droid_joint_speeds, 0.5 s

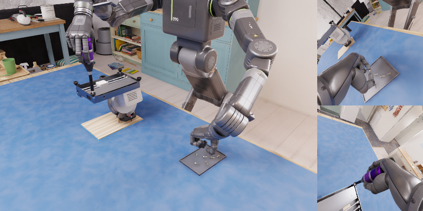R joints 81 -5 -45 48 50 -76 -1, 637 71 337, 0 2 -100, 76 65 2, 28, tips 17 27 125, 24 70 125, 6 70 125, -10 43 56, -22 42 51. L joints 56 51 -68 43 115 -89 -122, 433 437 35, -1 -3 -100, 25 97 -3, 4, tips 18 -33 106, 18 -60 108, 7 -44 74, -10 -40 66, -22 -39 59. Torso joints 337. Base. Camera 1058 834 621, -62 -62 -49, -71 70 0

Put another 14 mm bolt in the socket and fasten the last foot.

[-0.01, 0.00, 0.00, 0.00, 0.00, 0.01, 0.00, 0.86, 0.000, 0.000, 0.000, 0.000, 0.000, 0.000, 0.000, 0.000, 0.000, 0.000, 0.000, 0.000, 0.000, 0.000, 0.000, 0.00, 0.00, 0.00, 0.00, 0.00, 0.00, 0.00, 0.97, 0.000, 0.000, 0.000, 0.000, 0.000, 0.000, 0.000, 0.000, 0.000, 0.000, 0.000, 0.000, 0.000, 0.000, 0.000, 0.000, 0.000, 0.000, 0.000]
